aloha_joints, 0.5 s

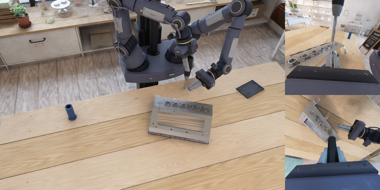R joints -42 21 0 88 -21 64 15, 443 27 339, 32 19 -93, -51 86 0, 28. L joints 24 35 10 122 73 55 25, 418 72 155, 24 -94 -23, -96 -26 5, 2. Torso joints 457. Base. Camera 1204 -411 1092, -64 17 -75, 27 96 -1
[0.427, 0.616, 0.170, 2.129, 1.275, 0.964, 0.444, 0.01, -0.731, 0.359, -0.001, 1.535, -0.361, 1.117, 0.270, 0.25, 0.457, 0.000, 0.000, 0.000]

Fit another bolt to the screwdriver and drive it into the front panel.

[0.383, 0.690, 0.244, 2.124, 1.414, 0.918, 0.327, 0.00, -0.732, 0.359, -0.001, 1.534, -0.361, 1.118, 0.271, 0.00, 0.457, 0.000, 0.000, 0.000]
